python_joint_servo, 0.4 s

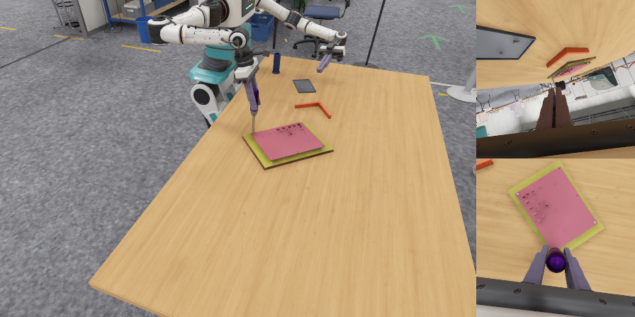R joints 85 106 -84 114 90 -75 8, 352 -519 170, 26 0 -96, 0 -100 0, 32. L joints 58 17 -55 44 123 -83 74, 535 -9 130, -24 -91 -33, 93 -31 20, 2. Torso joints 344. Base. Camera 647 -1538 783, -26 72 -64, 94 34 0
right.servo_j([1.480, 1.850, -1.468, 1.992, 1.565, -1.313, 0.147])
right.gripper.move(0.032)
left.servo_j([1.016, 0.290, -0.956, 0.776, 2.143, -1.445, 1.299])
left.gripper.move(0.002)
torso.move(0.344)
base.move(0.000, 0.000, 0.000)

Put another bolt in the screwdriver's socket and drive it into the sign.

right.servo_j([1.475, 1.848, -1.478, 1.990, 1.560, -1.304, 0.147])
right.gripper.move(0.000)
left.servo_j([0.947, 0.279, -0.931, 0.880, 2.168, -1.299, 1.543])
left.gripper.move(0.003)
